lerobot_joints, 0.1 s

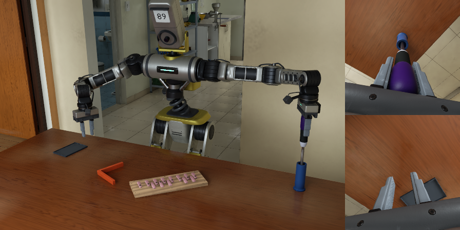R joints 53 53 -52 106 -109 101 -17, 430 -270 132, 0 0 -100, 86 -50 0, 30. L joints 114 84 -101 49 -96 101 -102, 313 698 254, 0 -1 -100, -91 -41 0, 34. Torso joints 400. Base. Camera 1817 891 829, -84 -43 -33, -45 89 -2
{"right_j1.pos": 53.1, "right_j2.pos": 53.2, "right_j3.pos": -52.3, "right_j4.pos": 105.5, "right_j5.pos": -108.8, "right_j6.pos": 101.5, "right_j7.pos": -16.5, "right_grip.pos": 28, "left_j1.pos": 113.6, "left_j2.pos": 84.3, "left_j3.pos": -100.9, "left_j4.pos": 48.8, "left_j5.pos": -96.3, "left_j6.pos": 101.2, "left_j7.pos": -101.8, "left_grip.pos": 31, "t1.pos": 400.4, "forward.pos": 0.0, "left.pos": 0.0, "turn_left.pos": 0.0}

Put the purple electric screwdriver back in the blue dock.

{"right_j1.pos": 53.1, "right_j2.pos": 53.2, "right_j3.pos": -52.3, "right_j4.pos": 105.5, "right_j5.pos": -108.8, "right_j6.pos": 101.4, "right_j7.pos": -16.6, "right_grip.pos": 28, "left_j1.pos": 108.4, "left_j2.pos": 85.7, "left_j3.pos": -102.5, "left_j4.pos": 50.4, "left_j5.pos": -92.3, "left_j6.pos": 95.6, "left_j7.pos": -101.1, "left_grip.pos": 22, "t1.pos": 400.5, "forward.pos": -0.2, "left.pos": 0.0, "turn_left.pos": 0.0}
